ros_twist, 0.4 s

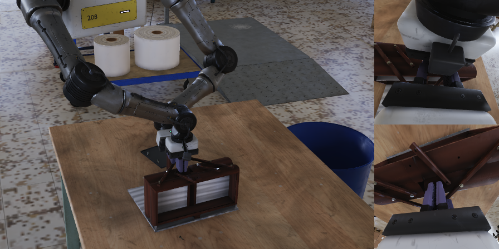R 469 36 177, 1 0 -100, -27 -96 0, 4. L 445 43 200, 90 -24 -36, -26 -96 0, 32. Base. Camera 1778 -906 1174, -71 52 -46, 58 81 2

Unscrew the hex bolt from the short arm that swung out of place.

right_twist: {linear: {x: 0.003, y: -0.001, z: 0.002}, angular: {x: 0.01, y: 0.00, z: -0.69}}
right_gripper: {position: 0.000}
left_twist: {linear: {x: 0.007, y: 0.018, z: 0.000}, angular: {x: -0.01, y: -0.01, z: -0.70}}
left_gripper: {position: 0.000}
cmd_vel: {linear: {x: 0.000, y: 0.000}, angular: {z: 0.000}}
